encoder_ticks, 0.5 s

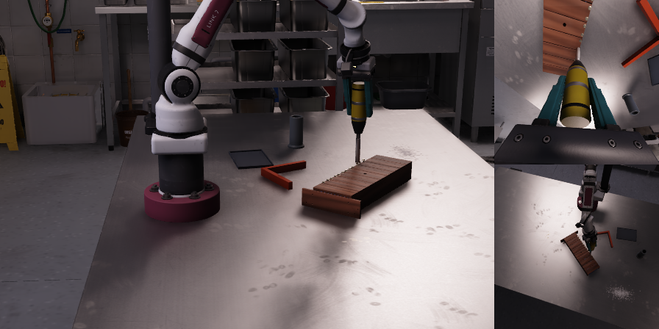R joints -12 24 100 3 52 -72, 428 143 185, 15 24 -96, -86 51 -1, 37. Camera 49 -1636 621, 6 95 -30, 100 -6 -1
1911,2326,3185,2087,2645,1223,37

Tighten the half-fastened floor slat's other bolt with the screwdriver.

1909,2331,3192,2094,2630,1226,27
